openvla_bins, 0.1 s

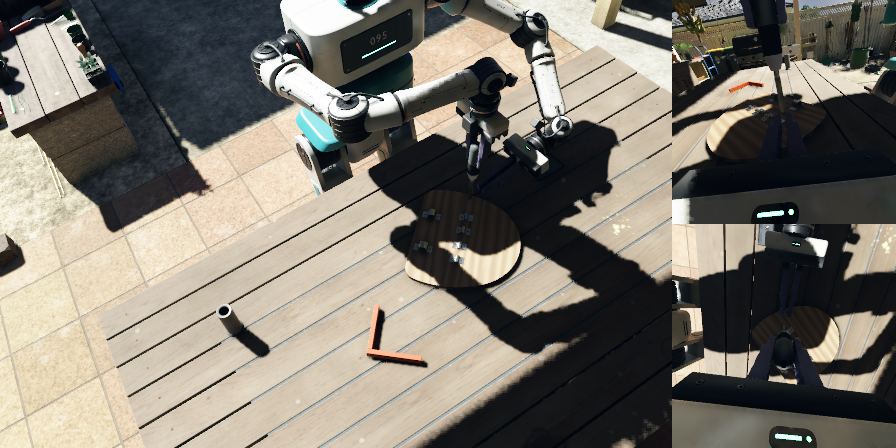R 348 -164 1372, 11 57 82, 51 67 -54, 31. L 404 -100 1507, -79 61 0, -51 -67 54, 10. Base. Camera 1287, -12 -57 -81

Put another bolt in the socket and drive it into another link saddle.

129 134 125 128 128 128 43 131 123 125 128 128 128 20 128 128 128
